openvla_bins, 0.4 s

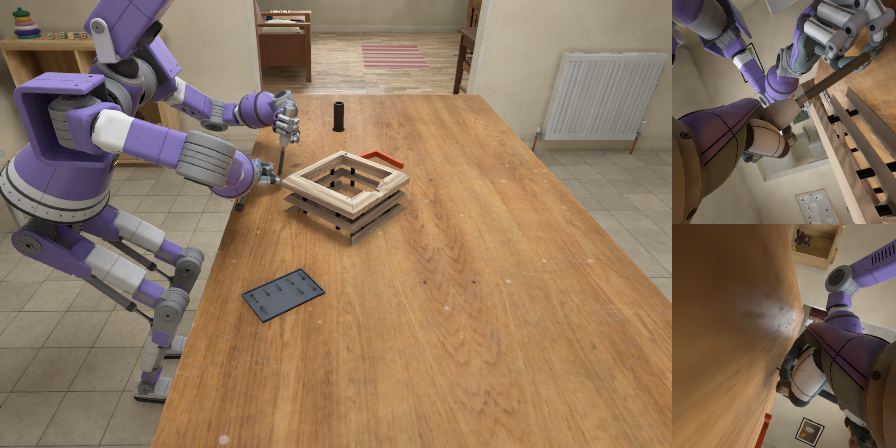R -168 -138 1327, 78 6 62, -53 -44 72, 0, tips 18 40 106, 19 52 108, 7 45 63, -10 43 55. L -95 -248 1222, 71 47 -52, 67 -25 70, 0, tips 35 -65 101, 20 -37 69, 6 -36 68, -9 -32 64. Base. Camera 638, 1 -83 -56

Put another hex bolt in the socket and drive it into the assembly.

128 128 128 128 128 128 0 128 128 128 128 128 128 128 128 128 128 128 128 128 132 129 128 128 128 0 128 128 128 128 128 128 128 128 128 128 128 128 128 128 128
